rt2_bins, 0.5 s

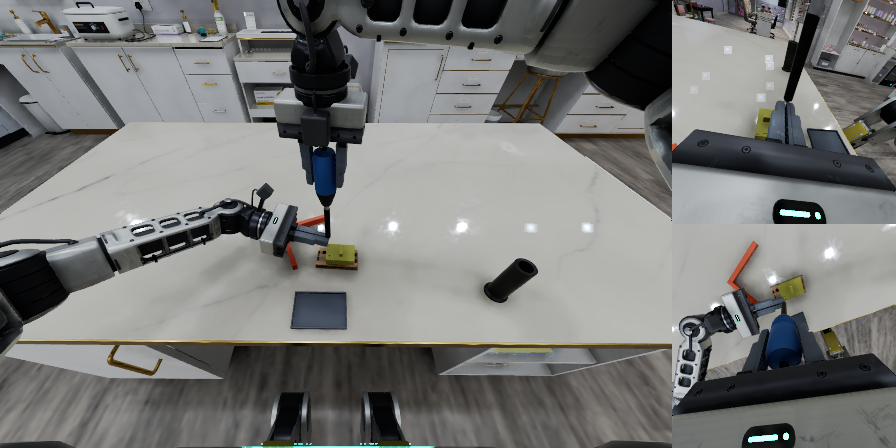R 419 17 1021, 0 0 -100, -18 -98 0, 37. L 422 27 853, -16 -97 -18, -99 16 0, 2. Base. Head 0 48. Camera 119 0 1240, 67 0 -74, 0 -100 0

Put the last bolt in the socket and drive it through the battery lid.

0 127 128 128 128 128 221 192 128 128 128 128 128 128 254 128 128 128 128 128
